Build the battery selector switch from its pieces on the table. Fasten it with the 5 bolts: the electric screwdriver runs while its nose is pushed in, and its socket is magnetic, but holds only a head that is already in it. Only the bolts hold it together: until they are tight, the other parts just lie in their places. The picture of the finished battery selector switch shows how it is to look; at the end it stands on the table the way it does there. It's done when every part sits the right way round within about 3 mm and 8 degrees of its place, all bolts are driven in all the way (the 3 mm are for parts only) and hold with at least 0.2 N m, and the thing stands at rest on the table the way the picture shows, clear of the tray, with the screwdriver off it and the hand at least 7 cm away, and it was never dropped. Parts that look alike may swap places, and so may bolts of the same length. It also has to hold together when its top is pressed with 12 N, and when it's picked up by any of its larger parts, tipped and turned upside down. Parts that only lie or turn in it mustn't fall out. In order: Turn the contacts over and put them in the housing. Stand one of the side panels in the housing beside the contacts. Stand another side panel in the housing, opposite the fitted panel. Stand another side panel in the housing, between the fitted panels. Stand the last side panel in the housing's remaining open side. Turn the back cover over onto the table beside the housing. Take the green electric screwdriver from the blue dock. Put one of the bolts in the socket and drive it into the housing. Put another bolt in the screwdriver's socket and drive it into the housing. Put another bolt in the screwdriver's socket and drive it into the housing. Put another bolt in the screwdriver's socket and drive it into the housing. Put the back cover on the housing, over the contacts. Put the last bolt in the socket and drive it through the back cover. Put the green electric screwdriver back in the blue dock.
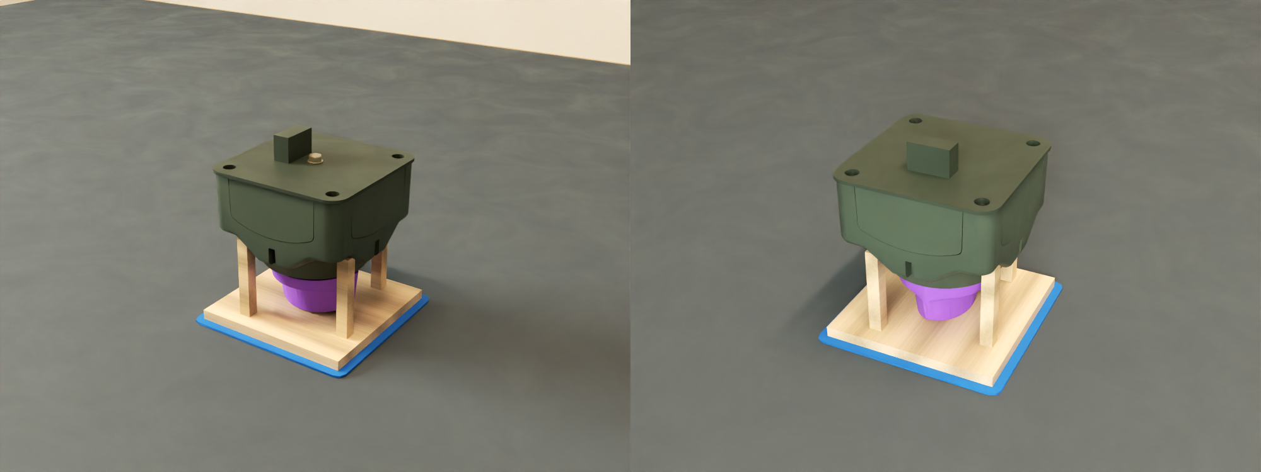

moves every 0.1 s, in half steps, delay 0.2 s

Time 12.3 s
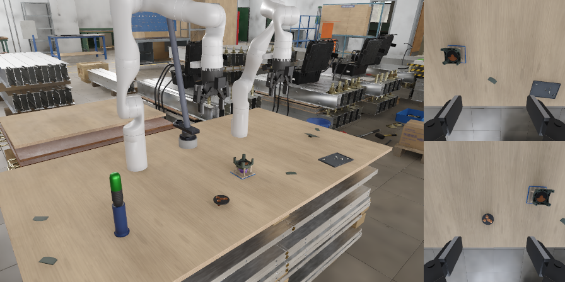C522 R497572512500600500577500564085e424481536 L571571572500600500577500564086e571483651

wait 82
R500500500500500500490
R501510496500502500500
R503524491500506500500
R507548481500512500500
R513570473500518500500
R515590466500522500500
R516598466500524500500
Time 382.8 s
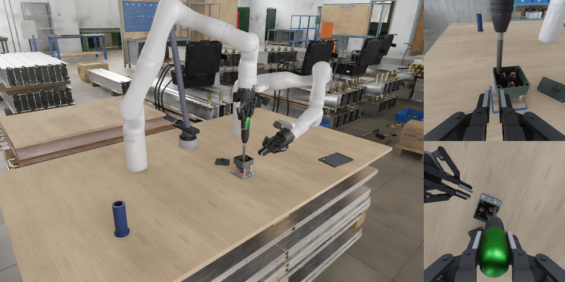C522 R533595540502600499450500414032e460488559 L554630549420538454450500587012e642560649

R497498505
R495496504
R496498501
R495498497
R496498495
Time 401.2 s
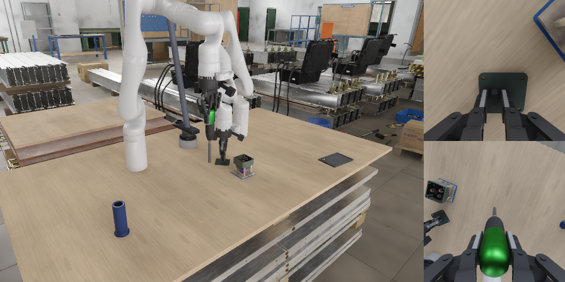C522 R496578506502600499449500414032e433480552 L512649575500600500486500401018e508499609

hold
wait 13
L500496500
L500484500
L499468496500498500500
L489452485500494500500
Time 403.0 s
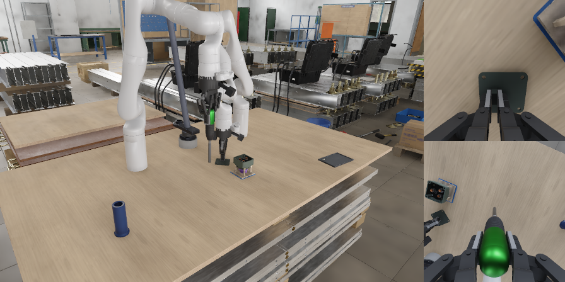C522 R496578506502600499449500414032e433480552 L512649575500600500486500401007e508498610

L477446467500490500500
L463450442500482500500
L460458425502470499500
L476458415502460499500
L501458416502452499500
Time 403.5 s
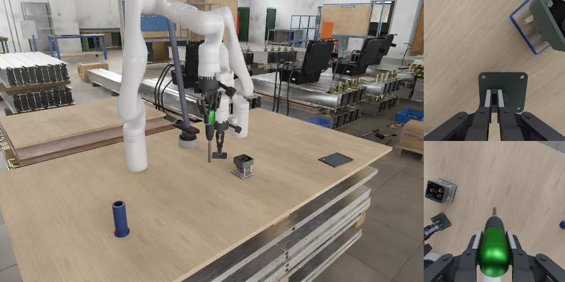C522 R496578506502600499449500414032e433480552 L507636566500600499497499400007e506495617

L527456425501448502500
L549456441501448502500
L574458460500452500500
L586464480500458500500
L589476497500466500500
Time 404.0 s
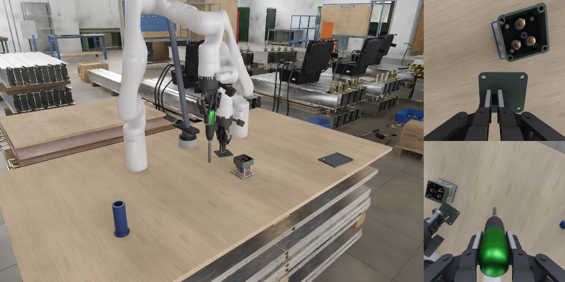C522 R496578506502600499449500414032e433480552 L510626549500600500536500407007e503499612

L578492507500476500500
L546512507500488500500
L515520502e495508489
L503516501
hold
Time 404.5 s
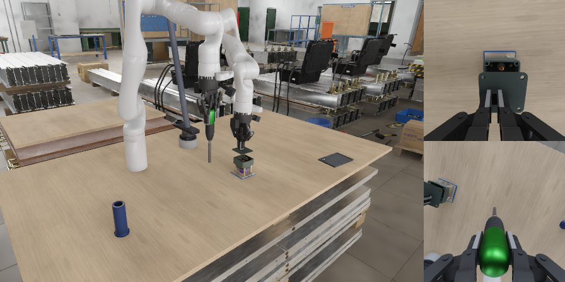C522 R496578506502600499449500414032e433480552 L530622547499600500560500420007e511497610

hold
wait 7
L503504501
L505508503
L508514504
L508518504
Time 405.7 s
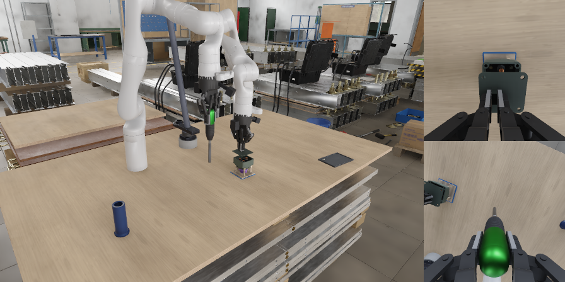C522 R497578506502600499449500414032e433480552 L530623547500600500559500420007e509499609

L506520505
L503520503
L500516500
L500514500
L500510500
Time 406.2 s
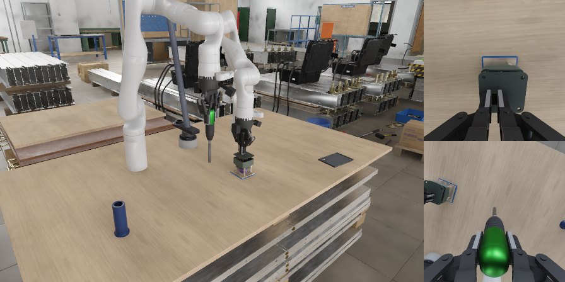C522 R496578506502600499449500414032e433480552 L532628548500600500559500420007e510500607

L501508502
L500504500
L500504500
L500504500
L500504500
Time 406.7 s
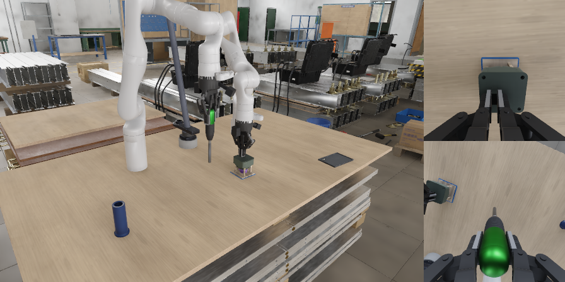C522 R496578506502600499449500414032e433480552 L532631548500600500559500420007e509501605

hold
L502502499
hold
L503502501
L501502502
L499502503
L498502501
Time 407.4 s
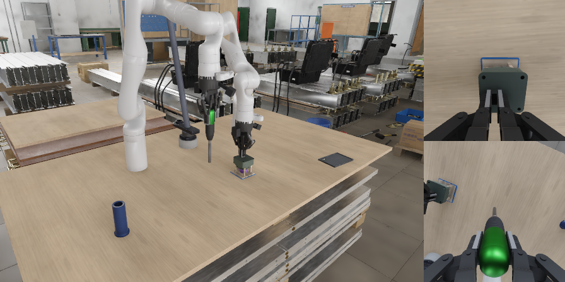C522 R496578506502600499449500414032e433480552 L532631548500600500559500420007e509501605

L497504499
L499504498
hold
hold
hold
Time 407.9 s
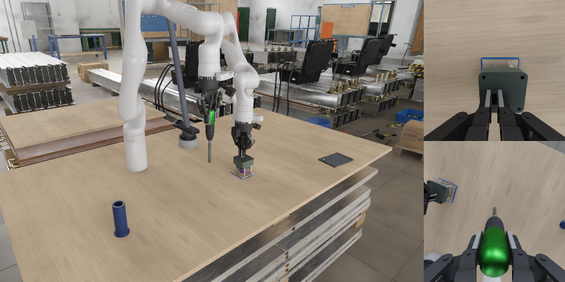C522 R496578506502600499449500414032e433480552 L532631548500600500559500420007e509501605

hold
L500504500500500500514
L500504500500500500507
hold
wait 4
L500496500
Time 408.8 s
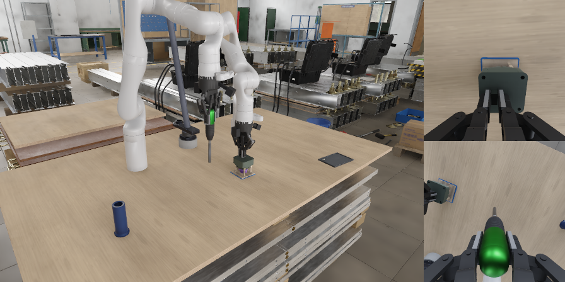C522 R496578506502600499449500414032e433480552 L532631548500600500559500420015e509501605

L500492500
hold
hold
hold
hold
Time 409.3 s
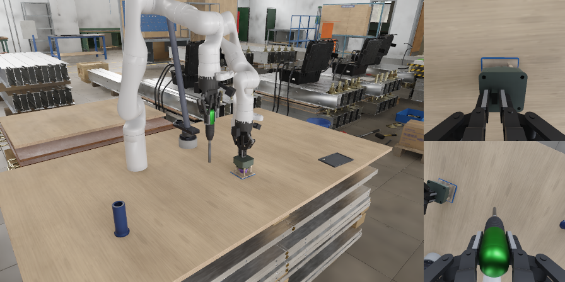C522 R496578506502600499449500414032e433480552 L532631548500600500559500420014e509501605

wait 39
L500492500
L500480500
L504462501498500501494
L514448504499502503500
L540458513
L574490523499504503500
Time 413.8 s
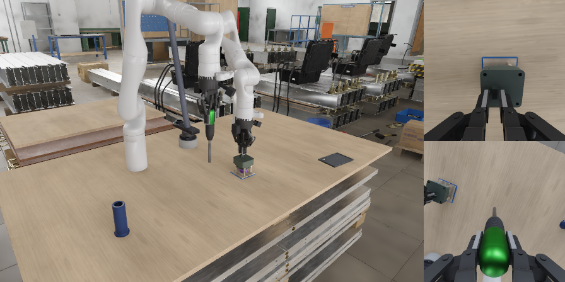C522 R496578506502600499449500414032e433480552 L532628548500600500559500420014e510499608

L597516530499506504500
L606520530499508504500
L606516530497508505500
L608516531497508505500
L610516531497506505500
